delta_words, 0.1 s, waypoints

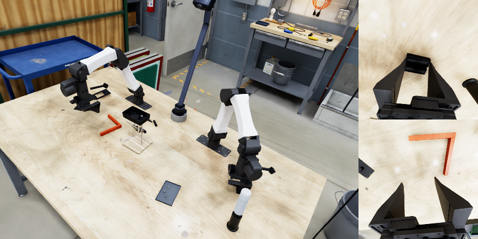R -403 806 1125, 4 100 2, 79 -1 -61, 75. L 386 895 717, 0 100 -1, -15 -1 -99, 55. Camera 921, 5 60 80, 100 -9 0

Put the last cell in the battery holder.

R right 0 L left 1 up 8 near 3 tipaway 0 open 1
